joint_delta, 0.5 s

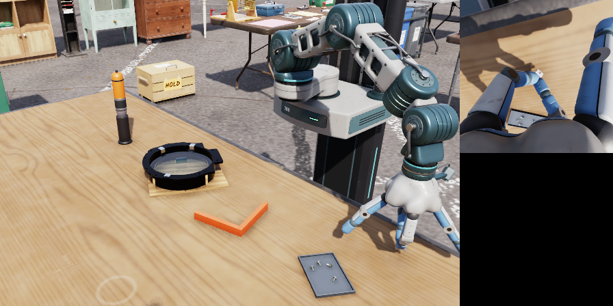R joints -15 -56 59 65 1 56 37, 387 515 803, 0 -1 -100, 84 55 0, 0, tips 0 -8 156, 114 0 147, 0 6 156, -110 0 149. Torso joints 579. Base. Camera 1106 818 1354, -57 -69 -45, -77 64 0

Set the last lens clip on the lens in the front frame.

R659401380685503442504500t500518488i499500500m500473480r503500502 T493 B500500500
